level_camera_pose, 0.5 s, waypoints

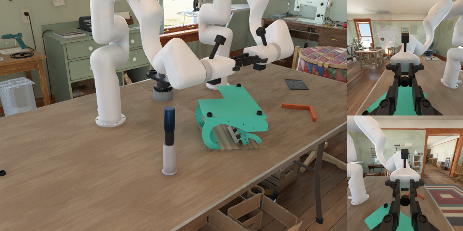R 218 329 1123, 77 0 64, 64 0 -77, 19. L 261 330 1159, -77 0 -64, -64 0 77, 27. Camera 616, 0 43 90, 100 0 0
R554582531577500564564500423019 L565582540423500436436500577027

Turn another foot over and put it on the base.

R555582531577500564564500423013 L564582539423500436436500577012
